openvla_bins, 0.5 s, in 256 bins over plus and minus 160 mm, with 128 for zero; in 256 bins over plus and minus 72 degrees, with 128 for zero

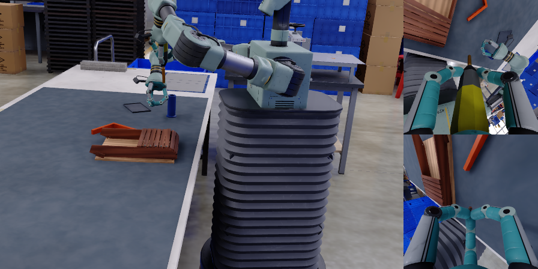R -207 -126 2008, -4 93 -36, 42 34 84, 0, tips 0 -9 131, 6 5 130, -6 3 130. L -145 -291 1728, -5 65 76, -81 -47 35, 28, tips 0 21 145, 20 -12 145, -18 -11 145. Base. Camera 652, 5 -94 -33

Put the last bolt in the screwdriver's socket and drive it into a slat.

149 135 86 116 43 172 0 128 128 128 128 128 128 128 128 128 126 153 156 128 128 128 22 128 128 128 127 128 128 129 127 128 128 128 128
